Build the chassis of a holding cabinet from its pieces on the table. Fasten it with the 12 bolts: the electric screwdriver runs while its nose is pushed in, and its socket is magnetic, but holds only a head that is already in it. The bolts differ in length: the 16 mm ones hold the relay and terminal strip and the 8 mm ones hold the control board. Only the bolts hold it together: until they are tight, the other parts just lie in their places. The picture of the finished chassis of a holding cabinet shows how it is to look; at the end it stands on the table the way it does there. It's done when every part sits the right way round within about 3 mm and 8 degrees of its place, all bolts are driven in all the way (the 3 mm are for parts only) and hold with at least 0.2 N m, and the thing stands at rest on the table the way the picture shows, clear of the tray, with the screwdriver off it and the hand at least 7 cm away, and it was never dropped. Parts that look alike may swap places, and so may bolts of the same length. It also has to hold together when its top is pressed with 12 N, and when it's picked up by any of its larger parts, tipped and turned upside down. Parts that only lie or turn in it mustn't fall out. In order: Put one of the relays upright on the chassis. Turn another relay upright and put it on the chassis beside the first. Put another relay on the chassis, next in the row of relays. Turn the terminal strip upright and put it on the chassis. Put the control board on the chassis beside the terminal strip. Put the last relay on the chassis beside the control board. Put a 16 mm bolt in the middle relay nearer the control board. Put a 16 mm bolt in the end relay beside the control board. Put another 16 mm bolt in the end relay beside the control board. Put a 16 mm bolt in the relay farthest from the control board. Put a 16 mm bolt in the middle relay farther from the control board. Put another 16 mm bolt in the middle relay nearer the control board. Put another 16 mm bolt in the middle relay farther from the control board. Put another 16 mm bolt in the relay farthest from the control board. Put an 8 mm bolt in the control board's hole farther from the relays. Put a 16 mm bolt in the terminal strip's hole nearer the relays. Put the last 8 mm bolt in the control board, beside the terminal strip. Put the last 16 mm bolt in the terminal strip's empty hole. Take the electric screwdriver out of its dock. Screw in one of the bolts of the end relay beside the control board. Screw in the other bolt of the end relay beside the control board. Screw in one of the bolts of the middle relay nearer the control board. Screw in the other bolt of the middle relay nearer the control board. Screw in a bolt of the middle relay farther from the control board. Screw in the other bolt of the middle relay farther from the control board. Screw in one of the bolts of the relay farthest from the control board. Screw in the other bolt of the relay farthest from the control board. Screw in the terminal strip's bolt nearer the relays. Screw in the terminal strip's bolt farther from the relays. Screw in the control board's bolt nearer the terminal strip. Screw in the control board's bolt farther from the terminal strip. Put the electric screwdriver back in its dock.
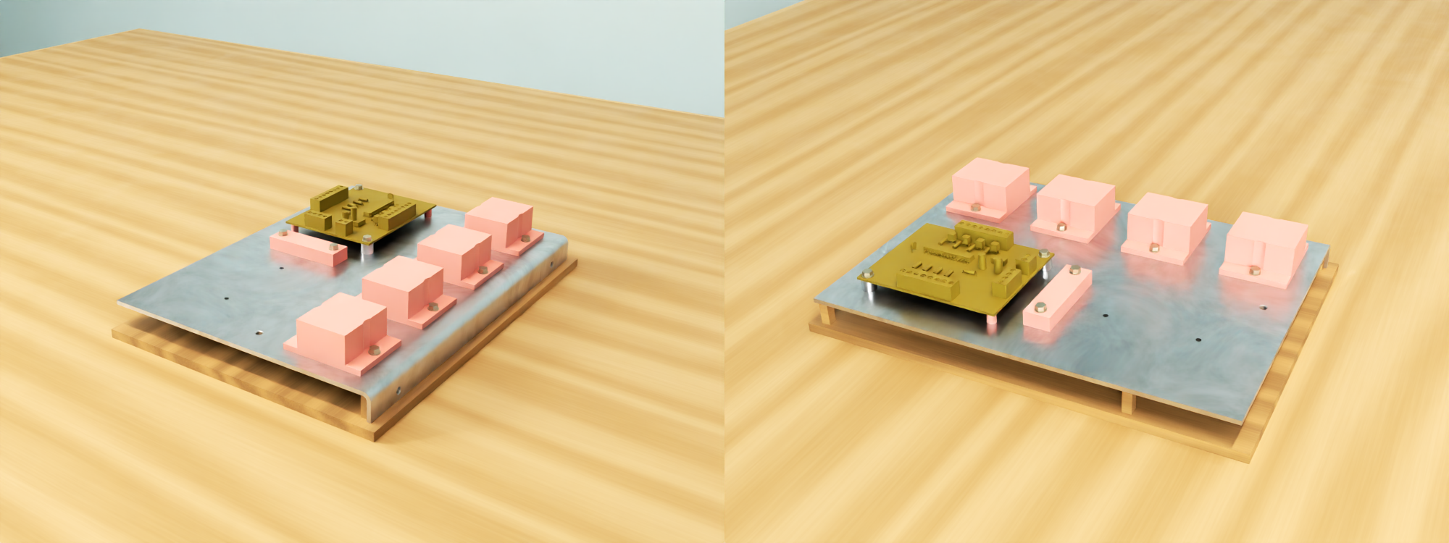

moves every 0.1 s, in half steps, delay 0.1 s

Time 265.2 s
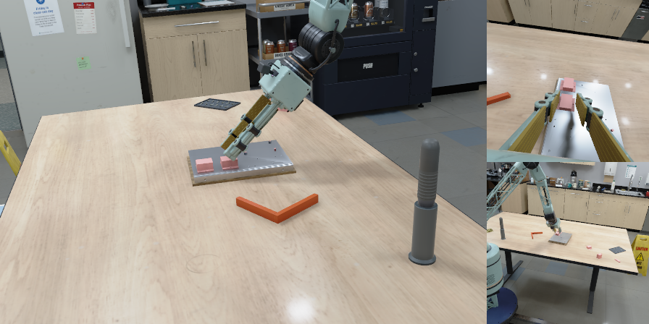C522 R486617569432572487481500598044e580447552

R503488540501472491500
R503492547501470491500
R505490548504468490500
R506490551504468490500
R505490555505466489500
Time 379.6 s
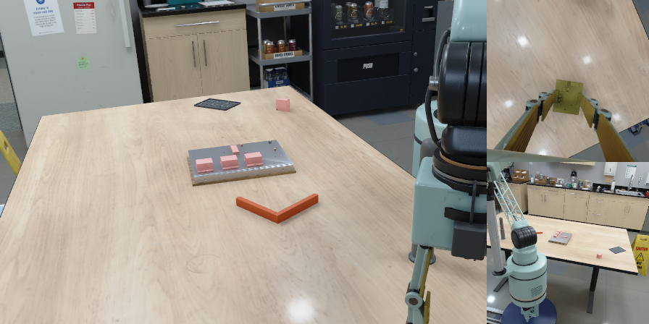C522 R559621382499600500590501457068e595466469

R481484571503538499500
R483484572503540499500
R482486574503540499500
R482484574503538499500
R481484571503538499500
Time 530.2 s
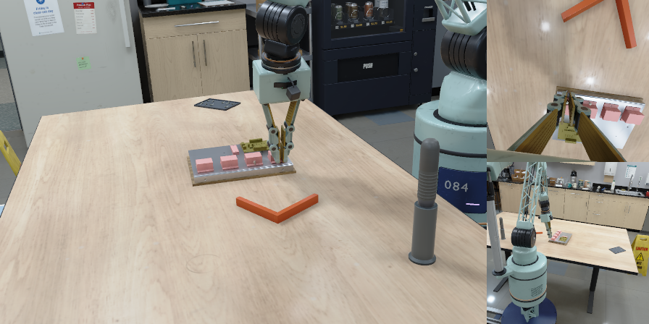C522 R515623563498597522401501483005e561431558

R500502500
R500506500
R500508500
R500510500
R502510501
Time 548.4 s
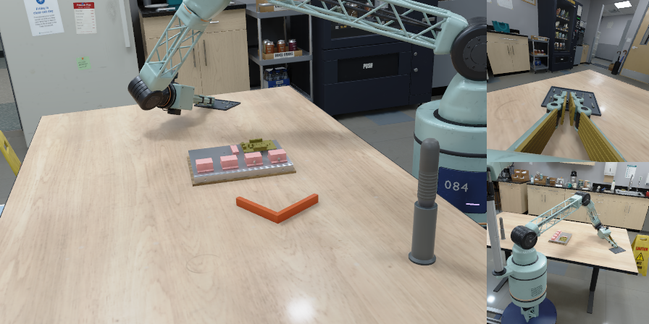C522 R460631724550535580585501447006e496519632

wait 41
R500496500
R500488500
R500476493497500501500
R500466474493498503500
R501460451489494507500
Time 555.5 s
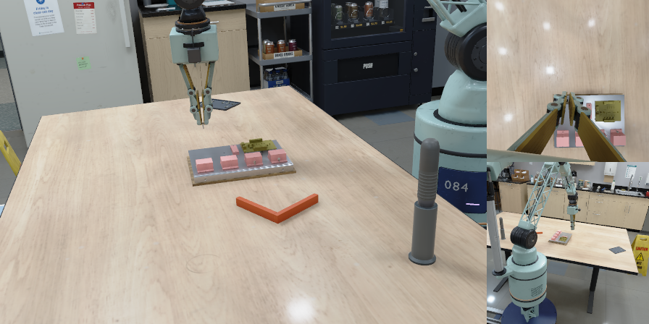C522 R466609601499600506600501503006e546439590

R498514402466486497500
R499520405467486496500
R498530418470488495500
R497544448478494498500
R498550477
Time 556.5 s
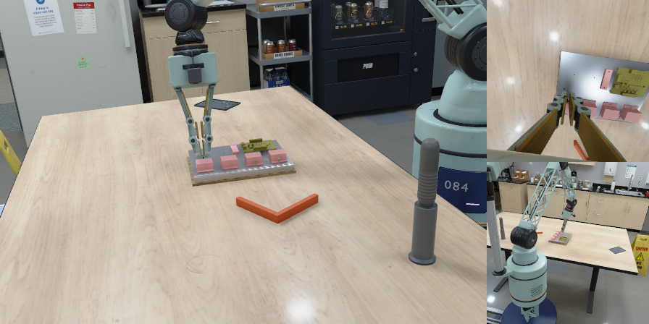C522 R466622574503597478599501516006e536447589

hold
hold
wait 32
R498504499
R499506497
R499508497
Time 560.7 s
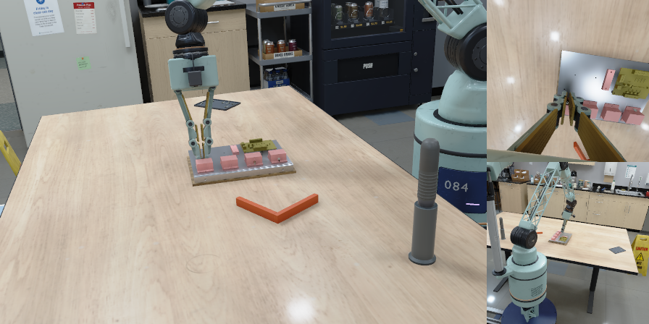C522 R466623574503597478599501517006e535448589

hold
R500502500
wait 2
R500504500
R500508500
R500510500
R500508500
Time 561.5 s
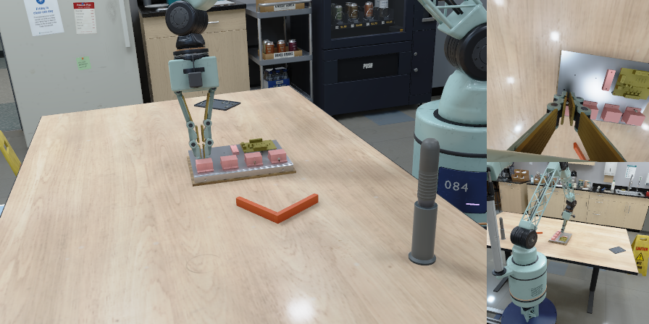C522 R466624574503597478599501517006e535448589

hold
hold
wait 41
R500500500500500500514
R500500500500500500506
hold
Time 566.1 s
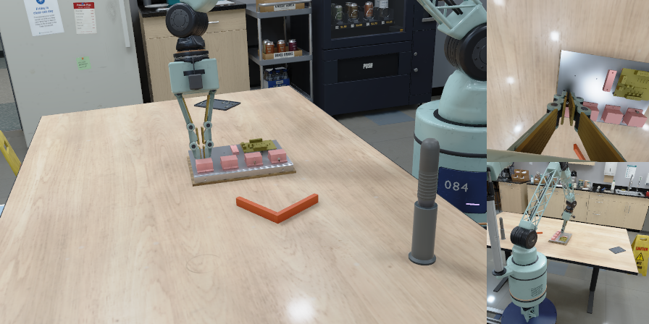C522 R466625574503597478599501517006e534449589

hold
R500498500
R501492503
R500482504
R499464513503502499500
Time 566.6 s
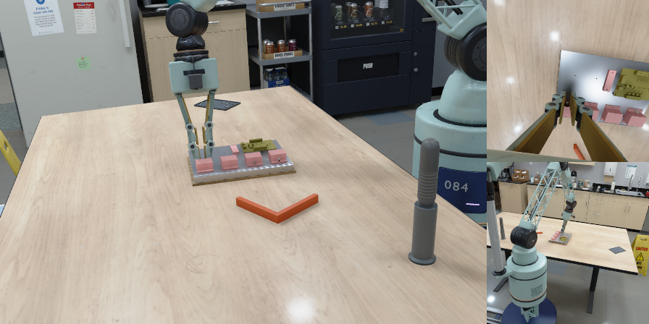C522 R466625574503597478599501517012e534449589

R498448525504504500500
R501450550513510501500
R506464577522516502500
R506476591528520501500
R506478599531522500500
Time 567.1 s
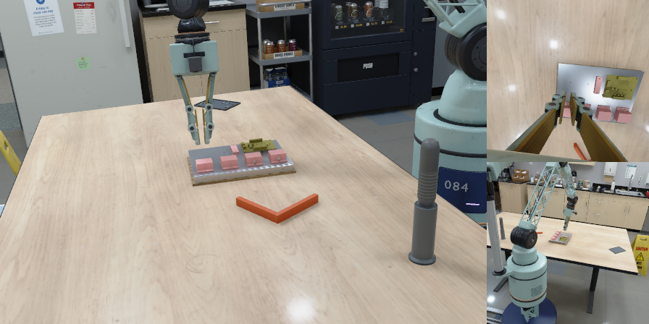C522 R466614583500599485599501510012e542442591

R506482599533522500500
R507482597536522499500
R507486597537522497500
R507490597536524495500
R506494599536524495500
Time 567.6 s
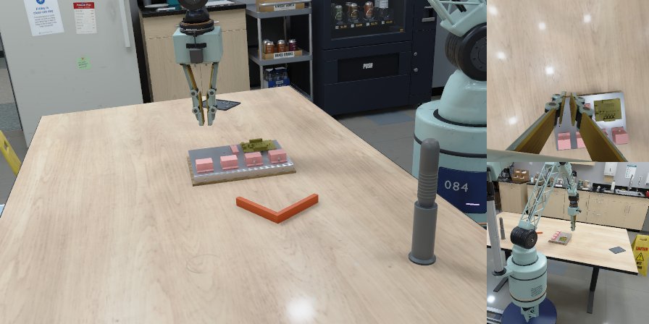C522 R468609608499600510600502491012e547438593

R505496600538522493500
R507498601536522492500
R507500601537522490500
R506502603535522489500
R505506600535522489503
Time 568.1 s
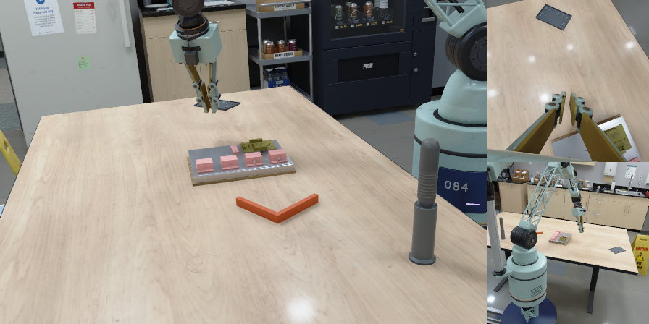C522 R470608633509594534596501471012e541443596

R504508602535522486503
R504510602535522486503
R506514603534522484495
R507516601534522484500
R506522603532520483500
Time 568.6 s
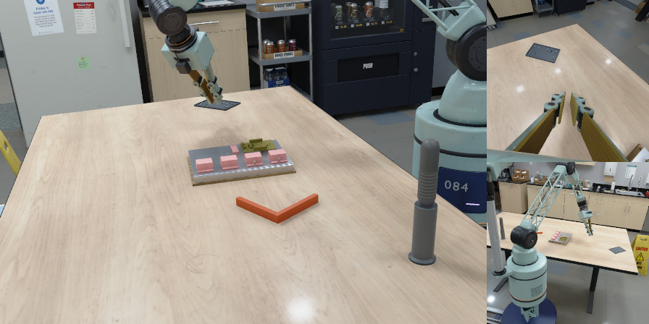C522 R471609659528581552588500453015e527457603

R506524603532520483500
R507526604531520482500
R506528603529520480500
R506530603527520479500
R504534602528518478500
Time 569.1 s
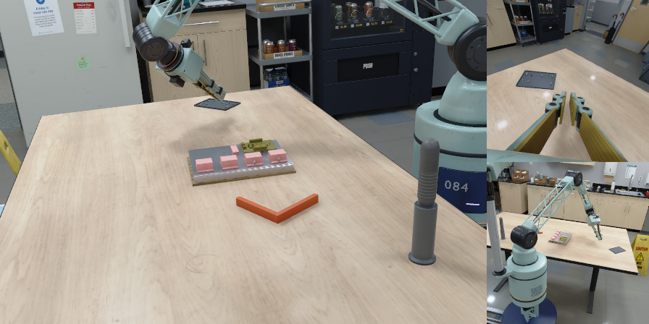C522 R472615685550562560577500436011e511480615

R507534601527518477500
R506534599527518477500
R506538584522514481500
R504544564518510483500
R505538536
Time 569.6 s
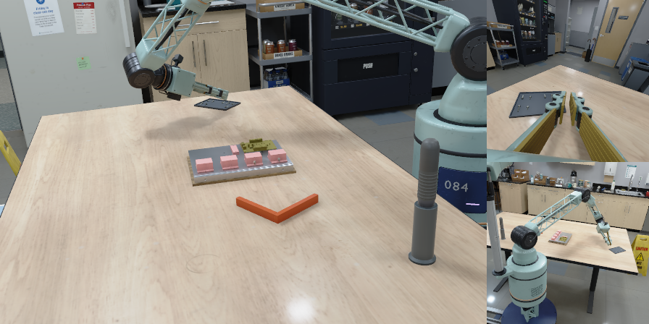C522 R473622710570542558564500423011e499513633

R502532515
R502516501504496498500
hold
hold
hold
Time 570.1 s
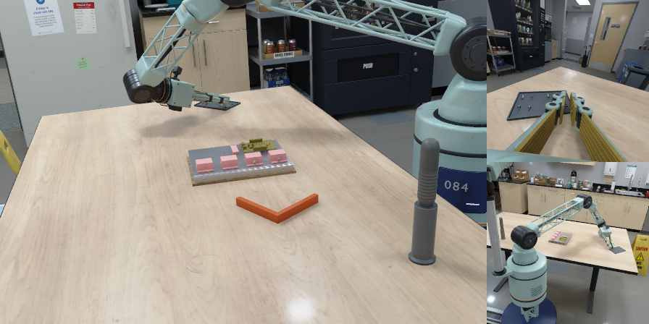C522 R474629715573535558562501421011e496524636

hold
hold
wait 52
R500502500
R500504500
R499508502
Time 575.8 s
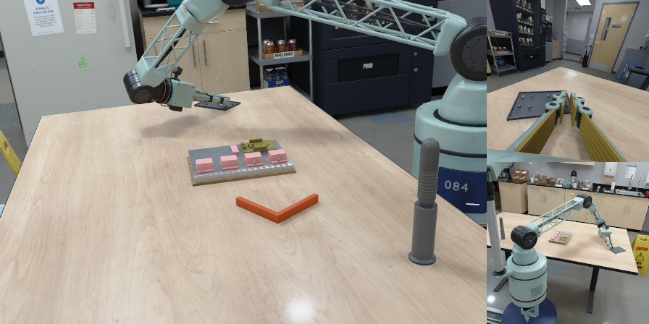C522 R474629715573535559562501422011e496524636

R497508501
R497508501
R497506501
R497504505
R496504507
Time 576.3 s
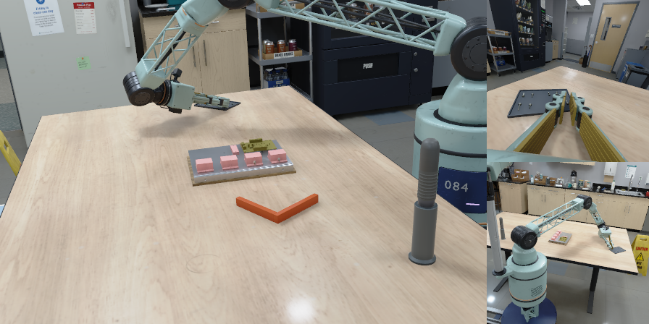C522 R473630715573535559562501422011e495526636

R496504507
R497502505
R498502503500498500500
hold
hold
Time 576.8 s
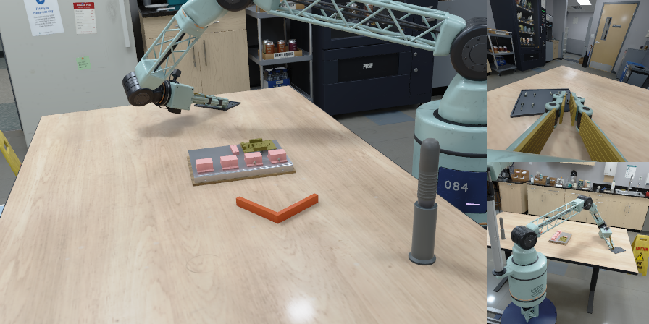C522 R472631716573535559563501422011e495527637

hold
R500500500500500500489
hold
hold
hold
hold
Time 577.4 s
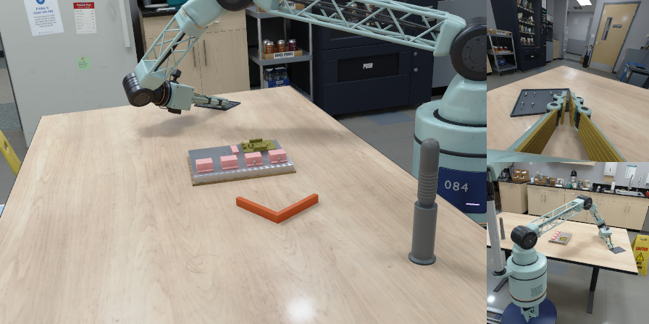C522 R472631716573535559563501422006e495527637

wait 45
R500496500
R500488500
R501476491499498502500
R500464474496494507500
R502458449491490511500
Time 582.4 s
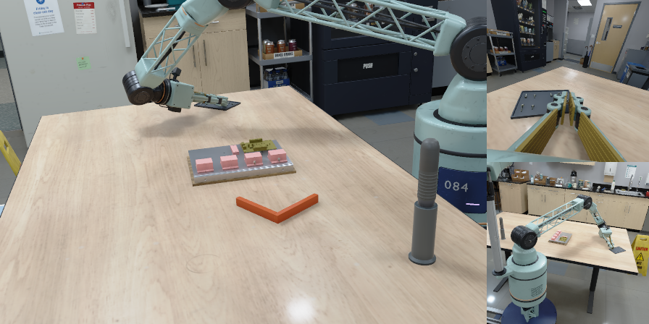C522 R472629716573535559563501422006e496525636

R504464427485486516500
R506470412480484520500
R507470403476484523500
R506468397472484522500
R507468396471484520500
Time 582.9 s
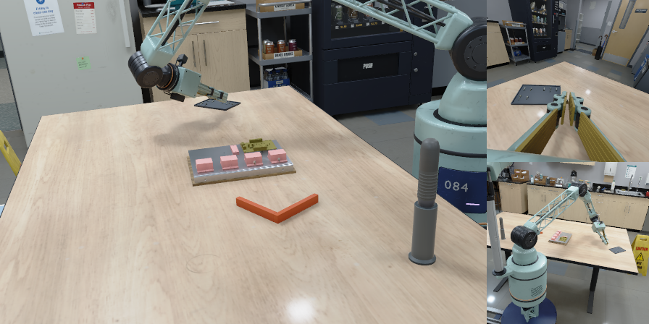C522 R474621698558549565574502433006e503495622

R508470398471482520500
R508472398469482518500
R509474397468482517500
R508476394466482516500
R509478397467482515500
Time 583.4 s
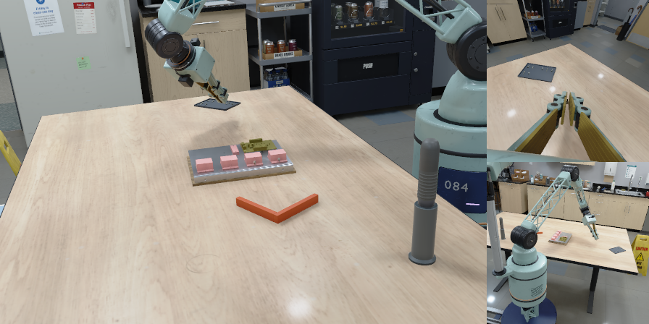C522 R476613671536570561585502448006e520465606

R509480397465482514500
R506484397465480514500
R507486396465480511500
R508488398466480509500
R507492400464480508500
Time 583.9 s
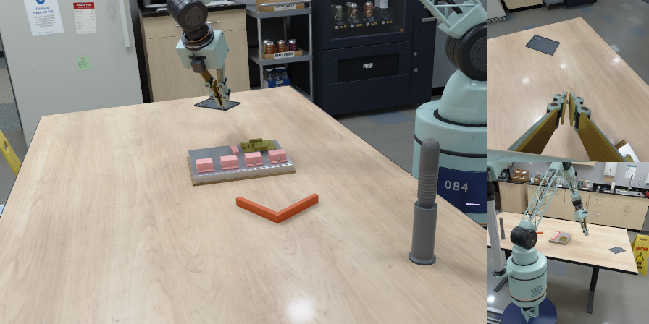C522 R478609645516587547594502465006e539445596

R506494397462480507500
R503498398462478507500
R505500399464478505500
R504502401462478504500
R504504401463478503500
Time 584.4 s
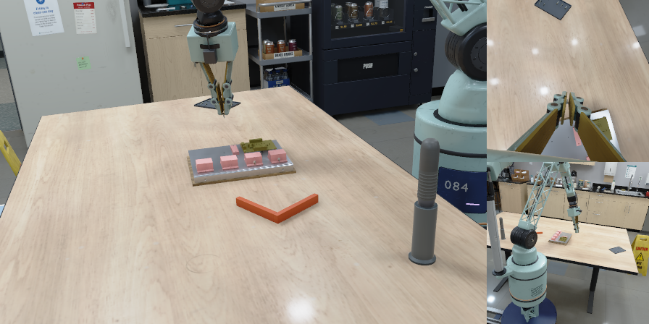C522 R480607619503597525599501484006e551435592

R502506400462478500500
R502510400462480500500
R501512401462480500500
R501514401462478500500
R501520406463478498500
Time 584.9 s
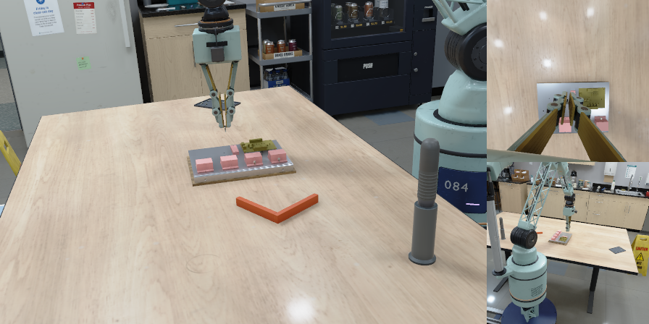C522 R481610591500600496600500505006e554434589

R500528417467482496500
R500542448476488497500
R499550476
R497546493
R497528498
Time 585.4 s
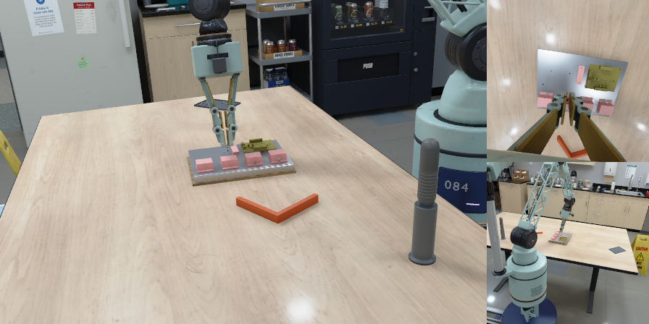C522 R482618577504598480599499517006e546439590

hold
R500502500
hold
hold
hold
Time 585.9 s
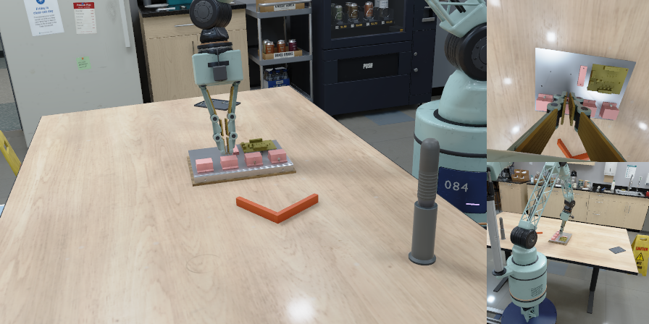C522 R482621577504598479599500516006e544441590

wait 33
R500502500
R498504499
R499506497
R499506497
hold
R500504500
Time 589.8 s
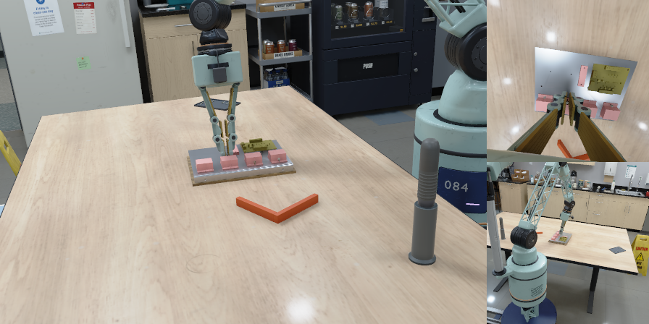C522 R482622576504598479599500516006e543442590

hold
R500504500
hold
hold
hold
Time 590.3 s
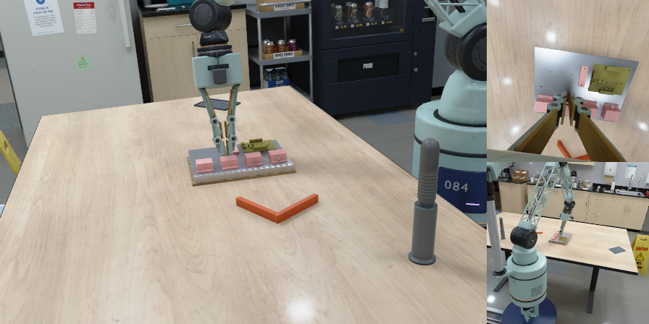C522 R482623576504598479599500516006e542442590

hold
R501502498
R501506498
R500508500
R500510500
R500508500
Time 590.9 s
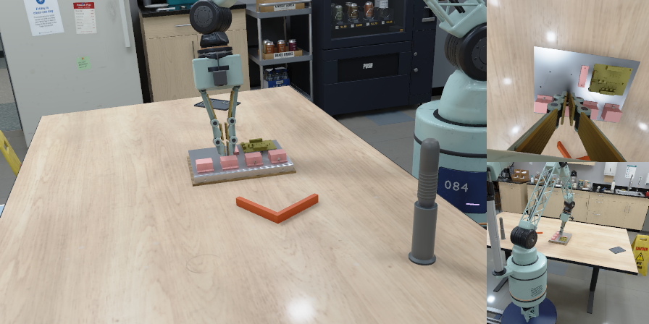C522 R482625576504598479599500516006e541443590

R500506500
hold
hold
hold
hold
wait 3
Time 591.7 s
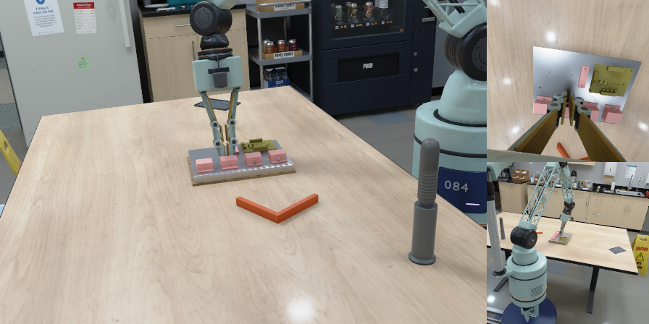C522 R482625576504598479599500516006e541443590

hold
hold
hold
hold
hold
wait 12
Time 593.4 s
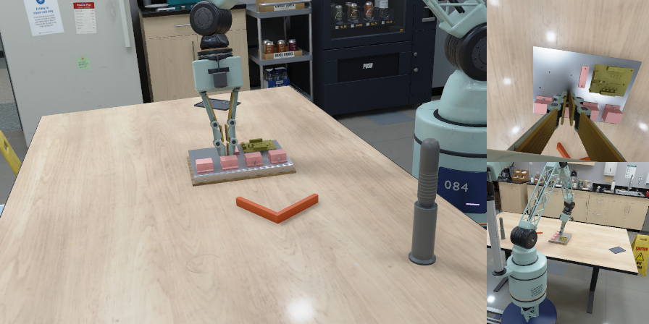C522 R482625576504598479599500516006e541443590

hold
hold
hold
hold
hold
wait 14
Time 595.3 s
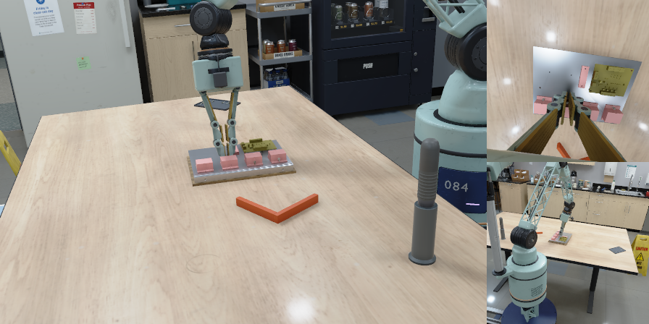C522 R482625576504598479599500516006e541443590

hold
hold
hold
hold
hold
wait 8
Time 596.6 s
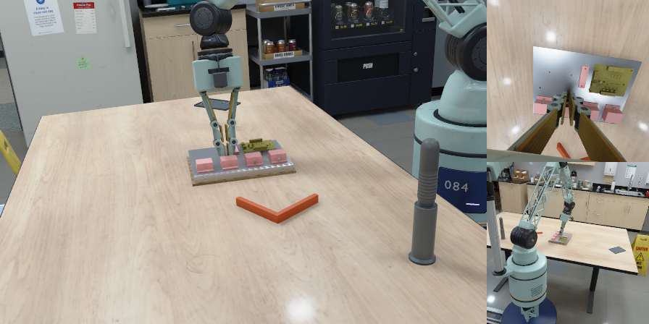C522 R482625576504598479599500516006e541443590

hold
hold
hold
hold
hold
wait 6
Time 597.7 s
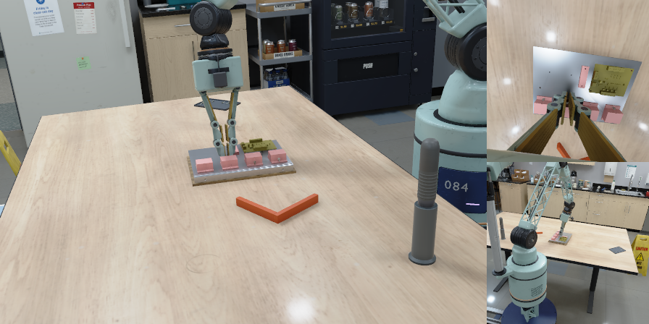C522 R482625576504598479599500516006e541443590

hold
hold
hold
hold
hold
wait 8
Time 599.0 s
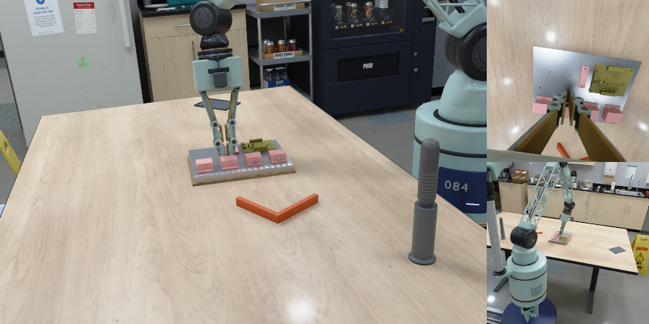C522 R482625576504598479599500516006e541443590

hold
hold
R500500500500500500514
R500500500500500500506
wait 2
R500496500
R499488502
R497472508
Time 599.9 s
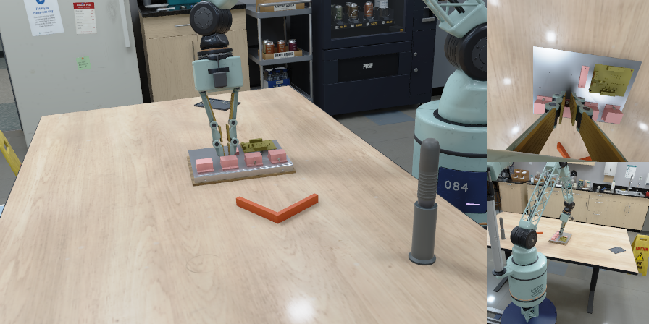C522 R482625576504598479599500516012e541443590

R495454518
R495448537507504500500
R493458567518508502500
R495472587524510503500
R494480596527512503500
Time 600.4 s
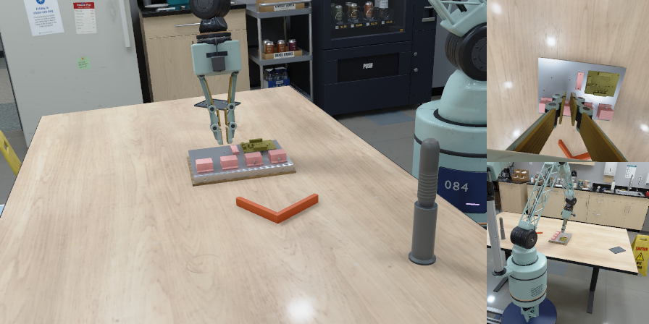C522 R480615586502599485599500513012e550436593

R495482598529512502500
R493484600532514501500
R495482601533514500500
R493486600533512500500
R493490600536512499500
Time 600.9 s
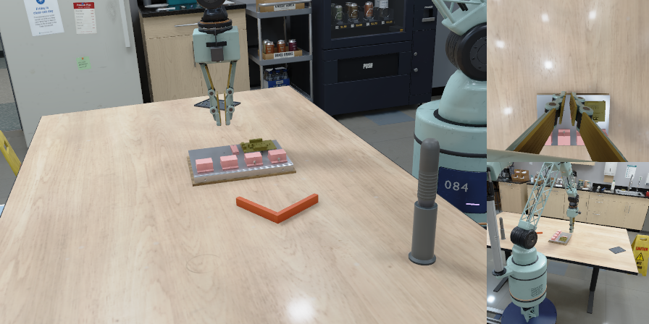C522 R479610609499600505600501502012e553434595

R495492601536512499500
R492494602534514498500
R491496603534512498500
R491500603535512496500
R492502602535512496500
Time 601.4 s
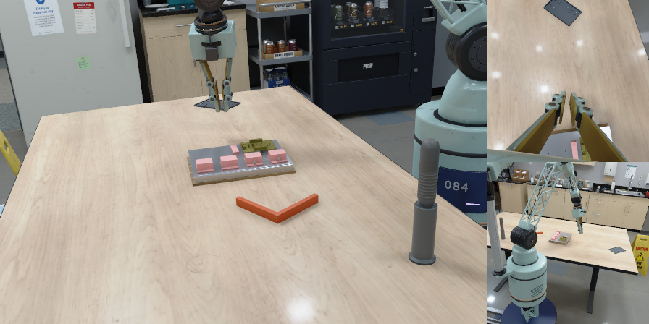C522 R478608635503596528600500491012e550437599

R490502602535512496500
R492504602534512495500
R492508602534512495503
R494510603535512494500
R490512602535512494500
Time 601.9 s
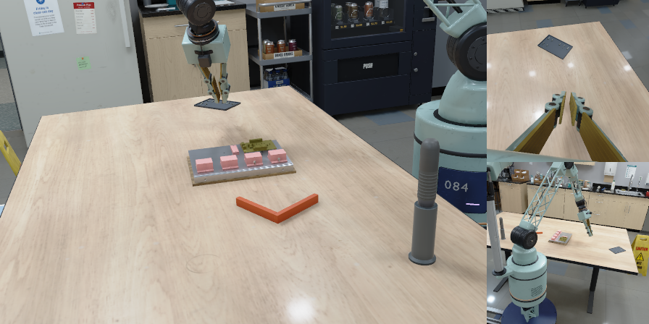C522 R476609660511586550598500480012e539446604

R490516602535512494496
R491518601533510493500
R491520601533510493500
R492522602531510491500
R494526603532510490500
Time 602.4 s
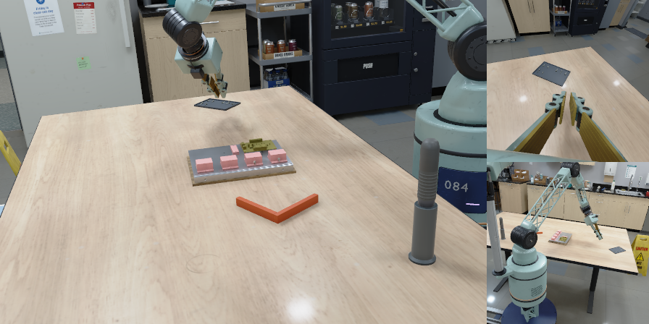C522 R474612686522571567595500469011e525461612

R494526603532510490500
R494528603532510490500
R495528601531510489500
R495532601531508489500
R495534594528506489500
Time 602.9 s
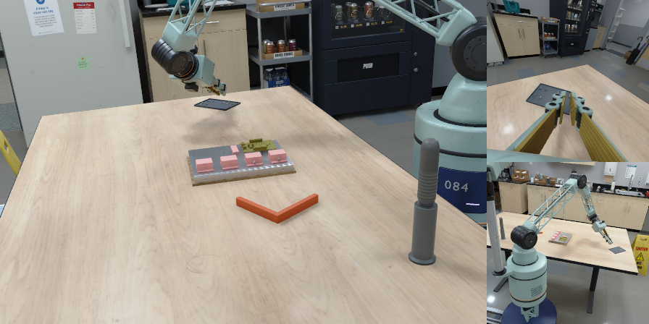C522 R472619713537551578591499458011e511484625

R495538575525504490500
R494538551519502493500
R497534524
R500522507
R500512500
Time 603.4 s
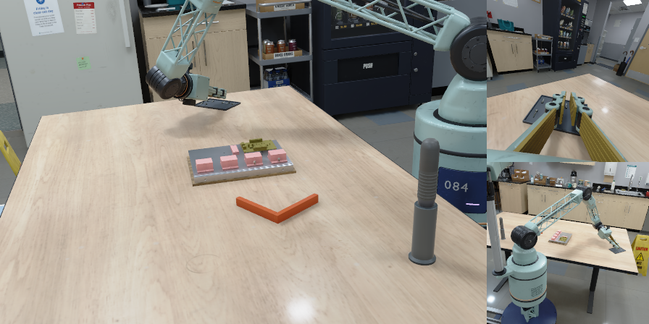C522 R471627729545536581588500452011e502506635

hold
hold
hold
hold
hold
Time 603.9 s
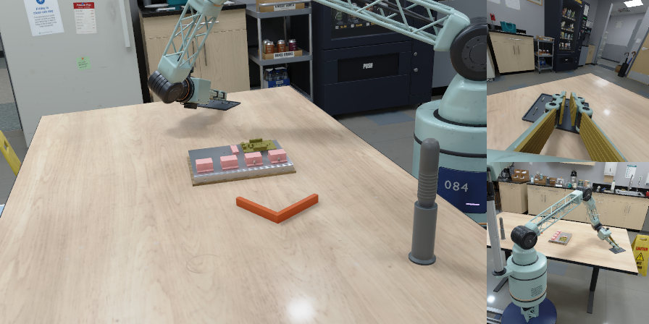C522 R471629729544536583588501453011e502507635

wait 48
R500502500
R501506498
R501510498501500498500
R500512500
R500510500
R502508501
